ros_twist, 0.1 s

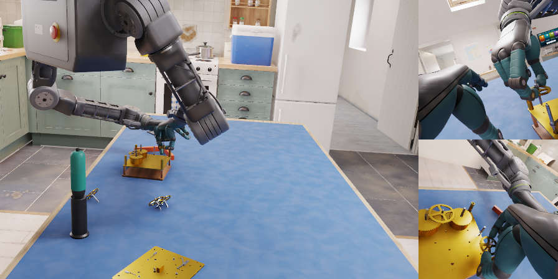R 380 94 74, -10 3 -99, 7 100 2, 17, tips 17 24 106, 17 67 108, 7 45 65, -10 42 57. L 459 131 70, 15 -64 -75, -58 56 -59, 96, tips 15 12 123, 21 -106 124, 4 -106 125, -13 -107 122. Base. Camera -558 -1116 567, 67 69 -28, 73 -68 6

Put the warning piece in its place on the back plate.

right_twist: {linear: {x: -0.002, y: -0.002, z: -0.026}, angular: {x: 0.00, y: 0.00, z: 0.00}}
right_gripper: {position: 0.013}
right_thumb: {thumb_x: 0.000, thumb_y: 0.000, thumb_z: 0.000}
right_index: {index_x: 0.000, index_y: 0.000, index_z: 0.000}
right_middle: {middle_x: 0.000, middle_y: 0.000, middle_z: 0.000}
right_ring: {ring_x: 0.000, ring_y: 0.000, ring_z: 0.000}
left_twist: {linear: {x: 0.000, y: 0.000, z: 0.000}, angular: {x: 0.00, y: 0.00, z: 0.00}}
left_gripper: {position: 0.096}
left_thumb: {thumb_x: 0.000, thumb_y: 0.000, thumb_z: 0.000}
left_index: {index_x: 0.000, index_y: 0.000, index_z: 0.000}
left_middle: {middle_x: 0.000, middle_y: 0.000, middle_z: 0.000}
left_ring: {ring_x: 0.000, ring_y: 0.000, ring_z: 0.000}
cmd_vel: {linear: {x: 0.000, y: 0.000}, angular: {z: 0.00}}
